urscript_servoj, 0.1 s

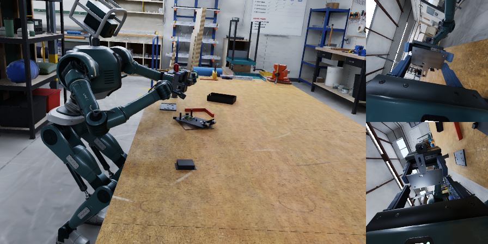R joints 50 38 -44 105 -45 52 37, 425 -5 215, -12 99 1, -14 0 -99, 92. L joints 62 42 -60 99 -28 49 -156, 451 10 211, -12 -99 3, -15 -1 -99, 77. Torso joints 237. Base. Camera 853 -1529 511, -22 93 -30, 97 24 6
servoj([0.8768, 0.6648, -0.7686, 1.8338, -0.7936, 0.9086, 0.6538]) # right
rq_move(41) # right
servoj([1.0755, 0.7391, -1.0439, 1.7225, -0.4875, 0.8526, -2.7306]) # left
rq_move(76) # left
set_torso([0.237])
set_base([0.000, 0.000, 0.0000])

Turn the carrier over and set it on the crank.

servoj([0.8715, 0.6738, -0.7611, 1.8356, -0.7867, 0.9159, 0.6502]) # right
rq_move(92) # left
set_base([0.000, 0.000, 0.0001])
